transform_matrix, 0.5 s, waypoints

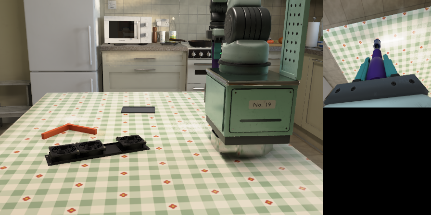R -35 -518 238, 0 0 -100, 0 100 0, 37. Camera 362 1009 400, -10 -96 -25, -100 10 1
matrix: -1.000 -0.001 0.000 -0.035 -0.001 1.000 -0.005 -0.518 0.000 -0.005 -1.000 0.238; gripper: 0.037

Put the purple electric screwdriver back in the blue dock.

matrix: -1.000 -0.002 -0.002 -0.035 -0.002 1.000 -0.005 -0.518 0.002 -0.005 -1.000 0.194; gripper: 0.027
